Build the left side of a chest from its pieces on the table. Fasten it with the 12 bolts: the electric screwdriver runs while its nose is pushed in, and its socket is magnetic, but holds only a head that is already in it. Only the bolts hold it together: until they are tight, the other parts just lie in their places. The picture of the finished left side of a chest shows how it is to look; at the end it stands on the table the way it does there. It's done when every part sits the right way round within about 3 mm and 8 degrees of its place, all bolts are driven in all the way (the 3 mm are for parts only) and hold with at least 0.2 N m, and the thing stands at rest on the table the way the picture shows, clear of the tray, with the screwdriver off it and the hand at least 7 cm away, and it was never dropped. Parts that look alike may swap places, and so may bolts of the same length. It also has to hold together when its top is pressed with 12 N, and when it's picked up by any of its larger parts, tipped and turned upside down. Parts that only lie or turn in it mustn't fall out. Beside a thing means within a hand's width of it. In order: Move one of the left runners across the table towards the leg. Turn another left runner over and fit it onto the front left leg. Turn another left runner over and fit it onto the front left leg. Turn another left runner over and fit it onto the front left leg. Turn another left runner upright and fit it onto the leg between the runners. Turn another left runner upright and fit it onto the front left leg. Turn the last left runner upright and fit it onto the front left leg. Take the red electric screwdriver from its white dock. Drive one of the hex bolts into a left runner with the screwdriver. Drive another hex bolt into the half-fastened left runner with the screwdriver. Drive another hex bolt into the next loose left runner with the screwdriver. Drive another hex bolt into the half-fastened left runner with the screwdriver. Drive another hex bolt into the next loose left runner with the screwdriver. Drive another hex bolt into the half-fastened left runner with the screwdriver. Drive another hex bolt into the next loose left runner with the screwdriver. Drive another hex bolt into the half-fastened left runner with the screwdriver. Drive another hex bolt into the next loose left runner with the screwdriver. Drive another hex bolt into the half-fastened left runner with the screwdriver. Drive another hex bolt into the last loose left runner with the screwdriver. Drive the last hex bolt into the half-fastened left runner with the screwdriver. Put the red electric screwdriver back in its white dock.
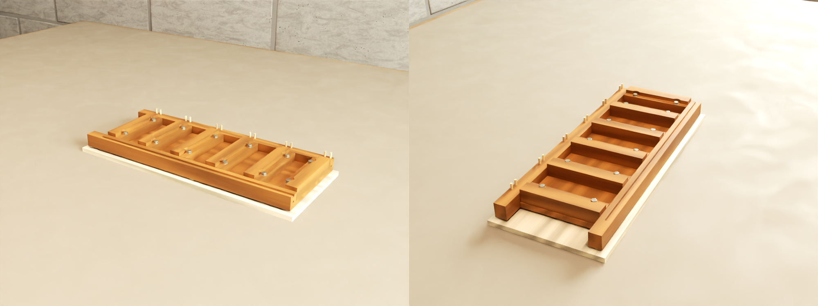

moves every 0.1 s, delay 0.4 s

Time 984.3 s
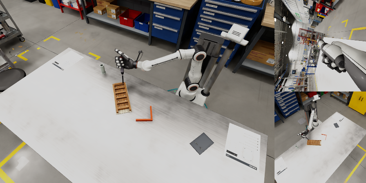C551 R448702495407479469463538585000t589637613i531554585m507551576r483553567l460554586e619682492

R529494458503491502500t493503499
R530494459503491501500t495502499
R531494460503491502500
R532496461503492502500
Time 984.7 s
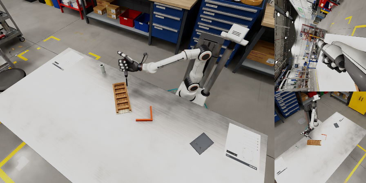C551 R458700479411478460455534582000t587638613i531554585m507551576r483553567l460554586e629681493

R533496460503491502500
R531495461503491502500
R530497461504491502500
R531498461504491502500
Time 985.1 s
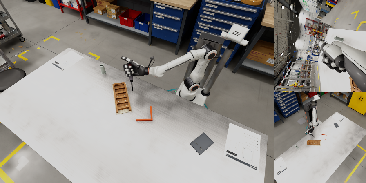C551 R471698461417477449444529578000t580641611i531554585m507551576r483553567l460554586e639682495

R533497461503491502500
R533497462503491501500
R533497462503491501500
R532496462503491502500
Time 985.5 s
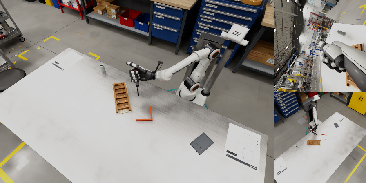C551 R485697443424477440435524572000t580641611i531554585m507551576r483553567l460554586e646683500

R532497463503492502500
R533498463503492502500
R535499463504491502500
R536499463504491502500
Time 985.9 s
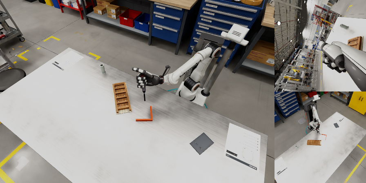C551 R500696425432477430427520565000t580641611i531554585m507551576r483553567l460554586e649684507

R536498463503491502500
R536498462503491502500
R535499463503491502500
R536500463503491502500
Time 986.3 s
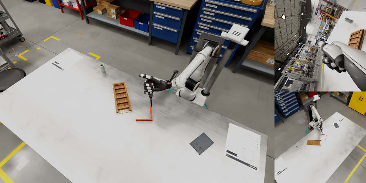C551 R517695407441479422419514557000t580641611i531554585m507551576r483553567l460554586e648685513

R536500464503492502500
R537499465503492502500
R537499466504491502500
R536500467504491503500
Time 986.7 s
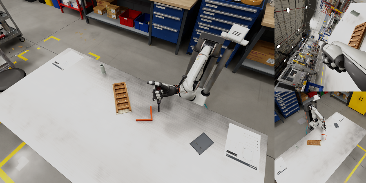C551 R532695392450480416413510549000t580641611i531554585m507551576r483552567l460554586e644685515

R537501467503492503500
R538501467503492502500
R537500468503491502500
R538501468503491502500
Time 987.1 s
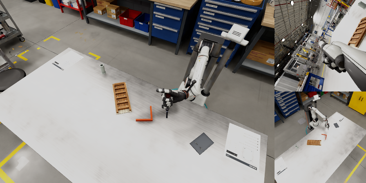C551 R550696375461482410408505539000t580641611i531554585m507551576r483552567l460554586e637684514

R538502469503492502500
R538501469503492502500
R538501469503492502500
R540502470504492502500
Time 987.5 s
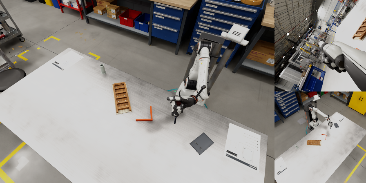C551 R565696362470484406405502530000t580641611i531554585m507551576r483553567l460554586e634683510

R541504472504492502500
R541506473503492502500
R537507475503492502500
R531509478503493502500
